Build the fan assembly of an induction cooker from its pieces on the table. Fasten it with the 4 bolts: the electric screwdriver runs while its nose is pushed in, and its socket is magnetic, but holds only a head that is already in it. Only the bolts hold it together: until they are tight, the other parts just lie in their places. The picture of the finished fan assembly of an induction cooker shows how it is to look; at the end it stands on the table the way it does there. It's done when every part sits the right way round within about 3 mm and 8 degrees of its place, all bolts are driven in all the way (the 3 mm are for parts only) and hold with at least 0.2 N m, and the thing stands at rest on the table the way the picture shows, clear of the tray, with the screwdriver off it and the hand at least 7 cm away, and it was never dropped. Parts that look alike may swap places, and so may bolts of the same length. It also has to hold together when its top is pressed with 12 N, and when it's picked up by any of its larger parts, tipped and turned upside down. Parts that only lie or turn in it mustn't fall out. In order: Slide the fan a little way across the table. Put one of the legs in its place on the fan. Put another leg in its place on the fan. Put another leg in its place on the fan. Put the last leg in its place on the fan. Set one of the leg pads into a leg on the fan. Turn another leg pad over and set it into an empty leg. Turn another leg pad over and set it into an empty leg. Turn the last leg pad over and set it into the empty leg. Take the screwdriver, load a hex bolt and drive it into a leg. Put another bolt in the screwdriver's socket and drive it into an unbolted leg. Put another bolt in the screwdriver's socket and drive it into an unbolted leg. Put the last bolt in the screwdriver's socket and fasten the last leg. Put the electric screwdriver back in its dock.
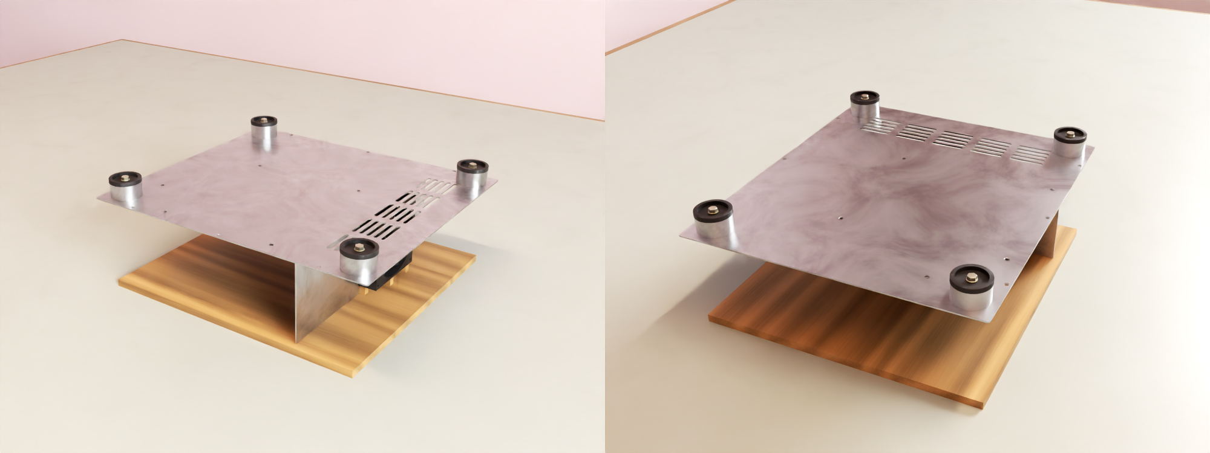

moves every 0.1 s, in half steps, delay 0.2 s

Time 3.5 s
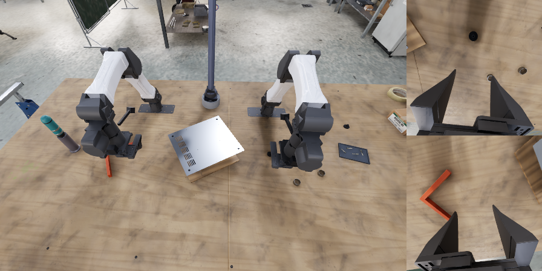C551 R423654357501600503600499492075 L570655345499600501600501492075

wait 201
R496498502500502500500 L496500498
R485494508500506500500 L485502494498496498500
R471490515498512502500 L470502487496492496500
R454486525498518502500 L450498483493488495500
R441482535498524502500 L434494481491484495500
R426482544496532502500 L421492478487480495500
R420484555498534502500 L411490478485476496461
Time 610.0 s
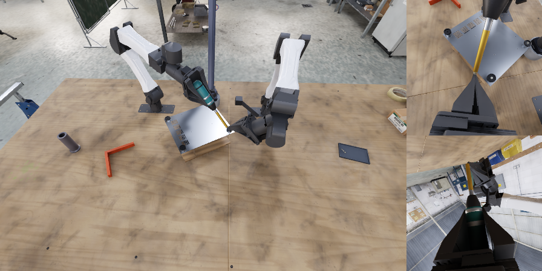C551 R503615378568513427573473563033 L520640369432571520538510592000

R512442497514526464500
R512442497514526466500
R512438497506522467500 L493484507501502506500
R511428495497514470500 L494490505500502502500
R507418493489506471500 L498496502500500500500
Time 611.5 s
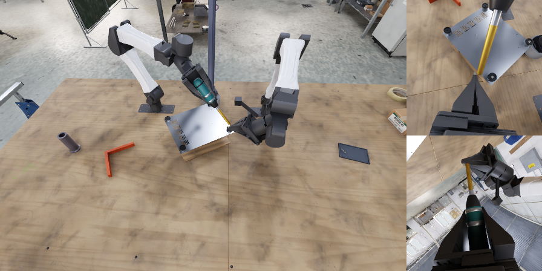C551 R504612378548519414580450534033 L520641368433572519538511592000

hold
hold
hold
hold
hold
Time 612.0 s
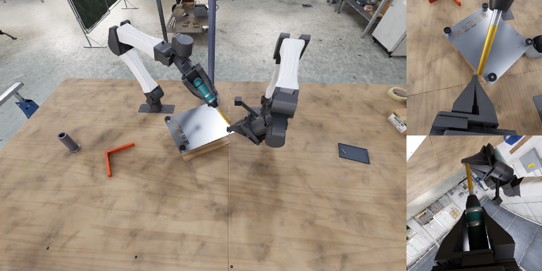C551 R504612378548519414580450534033 L520641368433572519538511592000

hold
hold
hold
hold
hold
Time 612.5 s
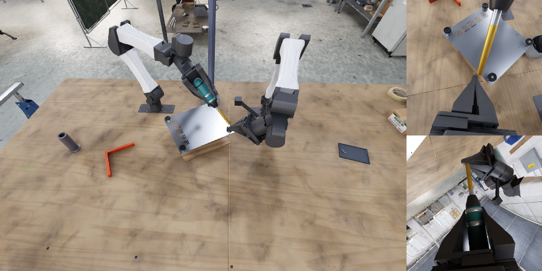C551 R504612378548519414580450534033 L520641368433572519538511592000

hold
hold
hold
hold
hold
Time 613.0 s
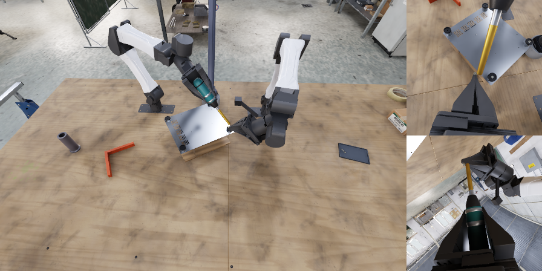C551 R504612378548519414580450534033 L520641368433572519538511592000

hold
hold
hold
hold
hold
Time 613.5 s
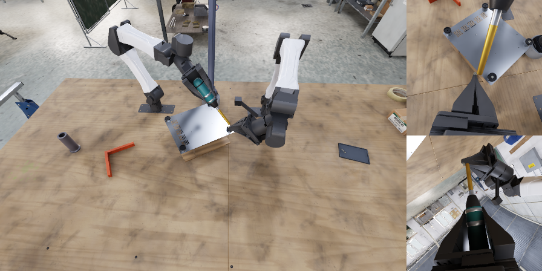C551 R504612378548519414580450534033 L520641368433572519538511592000

hold
hold
hold
hold
hold
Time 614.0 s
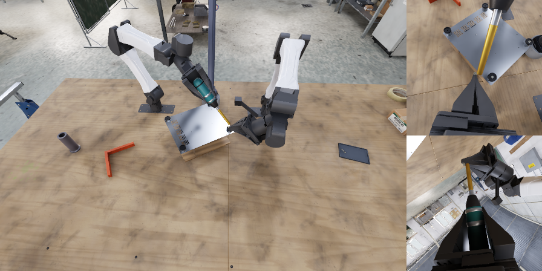C551 R504612378548519414580450534033 L520641368433572519538511592000

R504420496
R506434495487502477500 L500500502
R504448496490502483500 L500500502500500500500
R502446496488498485500 L504504500502500504500
R502444496486494485500 L506508499507502507500
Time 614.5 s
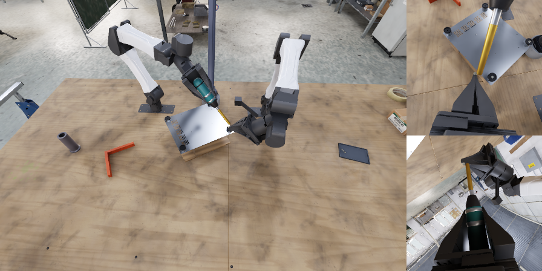C551 R504612378548519414580450534033 L520641368433572519538511592000

R506442497485490488500 L508510499510504515500
R505442493481486490500 L510512497512504521500
R507446491477480496500 L507508493513504523500
R511450489474476499500 L505502491511504523500
R511450491472474501500 L503498492508502521500
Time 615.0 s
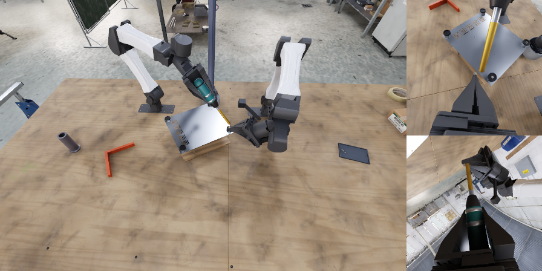C551 R504613378555520419579456542033 L521642368427564524539511591000

R511448491470474499500 L503494490506500519500
R511448489468474500500 L503494490506498515500
R509448489468474500500 L503496490503498512500
R509448489466472500500 L501496492503498508500
R507448489464472500500 L501496494503500506500
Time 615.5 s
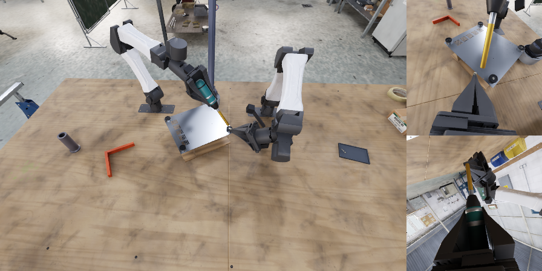C551 R505614377569519430572474565033 L522642367419552528539511592000

R507448489464474498500
R505448491462474498500
R505448491461474496500 L500498496500498504500
R503448494459474496500
R501446494459476496500
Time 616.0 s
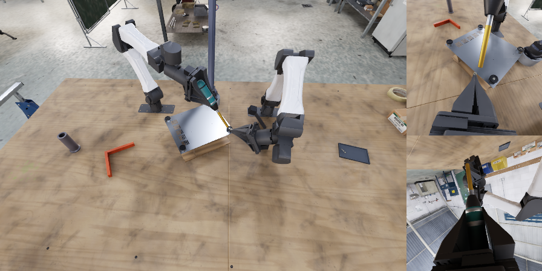C551 R505614377582516445556494583033 L522642366418550529539511592000

R501446494459476496500
R501446494463478494500 L500500498500500500500
R502448496465482492500
R502448496467484492500
R500450496467486492500
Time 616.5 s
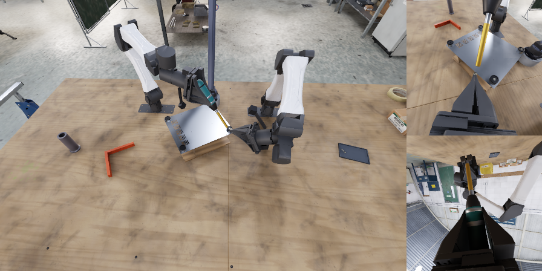C551 R505614377591514460539513591033 L522642366418549529539511591000

R499448494471488491500
R500448496473492489500 L502502498
R502448496475494489500
R502448496477494488500 L500502500
hold
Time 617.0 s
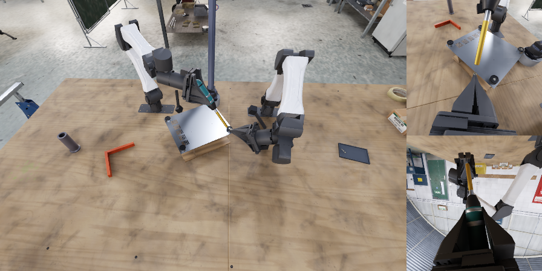C551 R504614377594512467530523593033 L522642366418549529539511592000

R504450496479496488500
hold
hold
hold
hold
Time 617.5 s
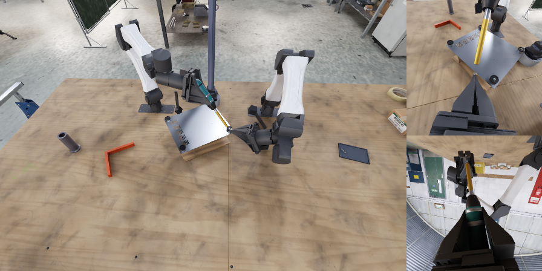C551 R504613377594511469528525593033 L522642366418549529539511592000

hold
hold
hold
hold
hold
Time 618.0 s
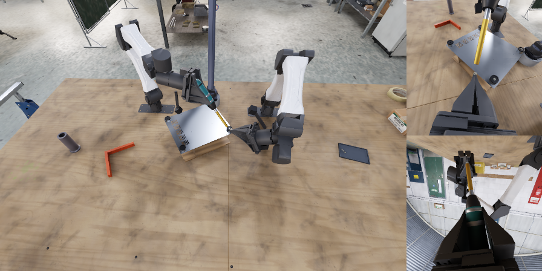C551 R504613377594511469528525593033 L522642366418549529539511592000

hold
hold
hold
hold
hold
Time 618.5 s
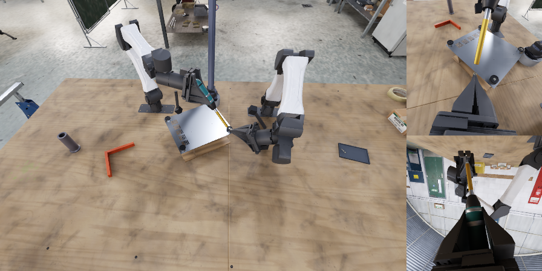C551 R504613377594511469528525593033 L522642366418549529539511592000

hold
hold
hold
hold
hold
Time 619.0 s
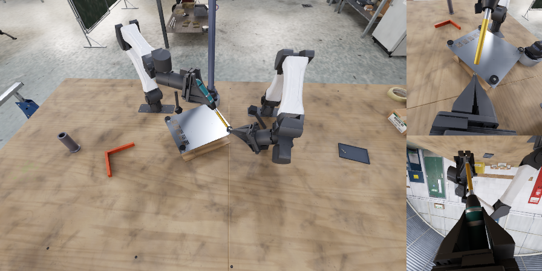C551 R504613377594511469528525593033 L522642366418549529539511592000

hold
hold
hold
hold
hold
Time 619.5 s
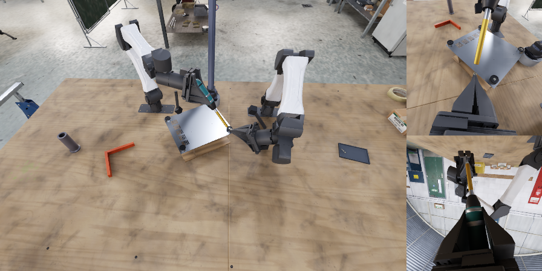C551 R504613377594511469528525593033 L522642366418549529539511592000

hold
hold
hold
hold
hold
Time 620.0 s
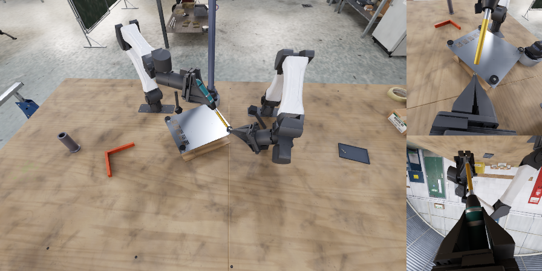C551 R504613377594511469528525593033 L522642366418549529539511592000

hold
hold
hold
hold
hold
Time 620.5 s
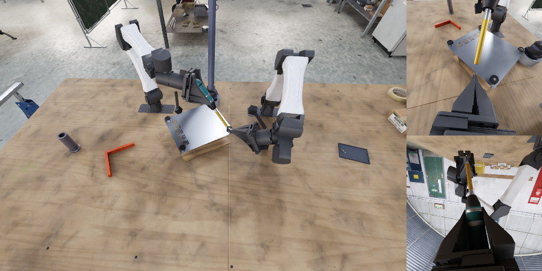C551 R504613377594511469528525593033 L522642366418549529539511592000

hold
hold
hold
hold
hold
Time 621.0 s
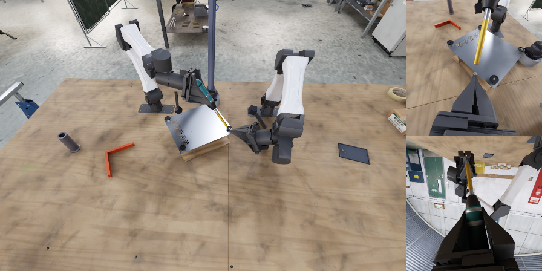C551 R504613377594511469528525593033 L522642366418549529539511592000

hold
hold
hold
hold
hold
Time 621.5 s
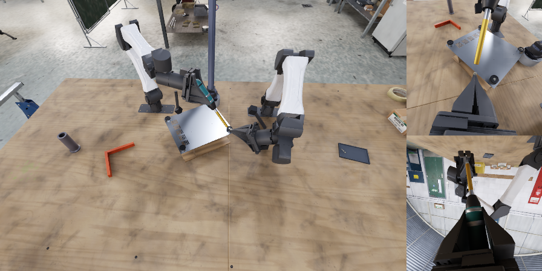C551 R504613377594511469528525593033 L522642366418549529539511592000

hold
hold
hold
hold
hold
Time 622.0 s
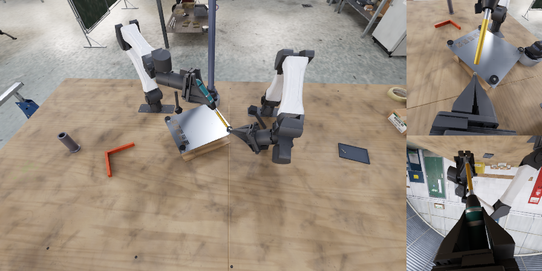C551 R504613377594511469528525593033 L522642366418549529539511592000

hold
hold
hold
hold
hold
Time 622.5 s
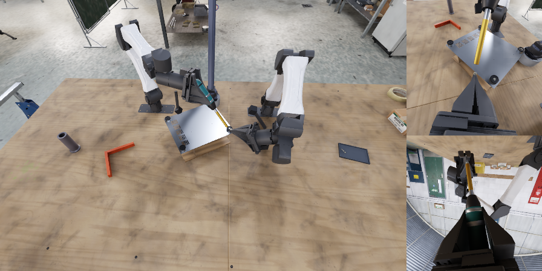C551 R504614377594511469528525593033 L522642366418549529539511592000

hold
hold
hold
hold
hold
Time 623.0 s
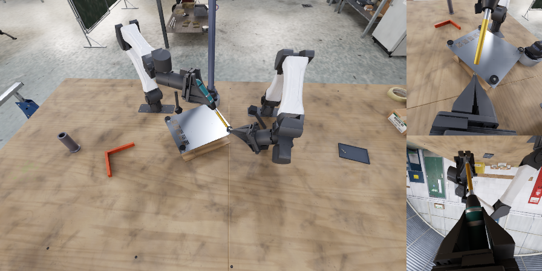C551 R504614377594511469528525593033 L522642366418549529539511592000

hold
hold
hold
hold
hold
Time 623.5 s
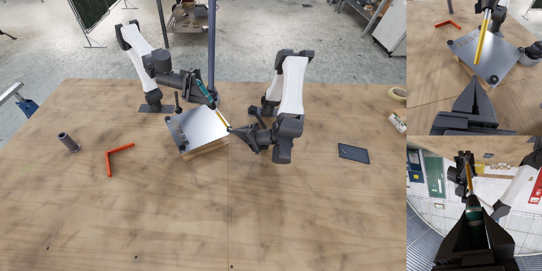C551 R504614377594511469528525593033 L522642366418549529539511592000

hold
hold
hold
hold
hold
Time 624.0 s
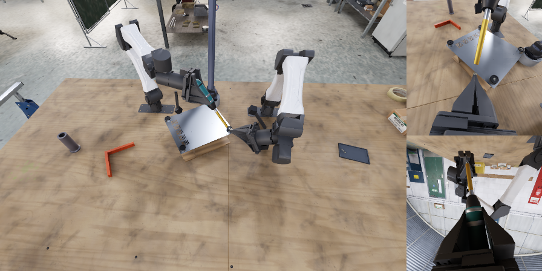C551 R504614377594511469528525593033 L522642366418549529539511592000

hold
hold
hold
hold
hold
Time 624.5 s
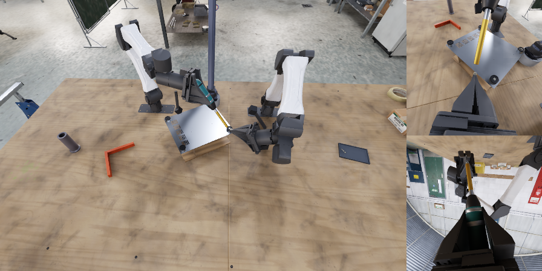C551 R504614377594511469528525593033 L522642366418549529539511592000

hold
hold
hold
hold
hold
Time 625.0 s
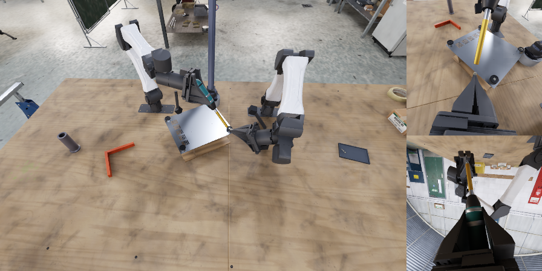C551 R504614377594511469528525593033 L522642366418549529539511592000

hold
hold
hold
hold
hold
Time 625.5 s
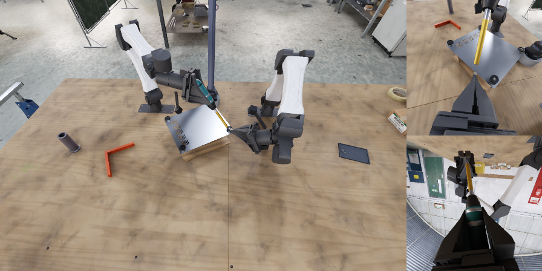C551 R504614377594511469528525593033 L522642366418549529539511592000

hold
hold
hold
hold
hold
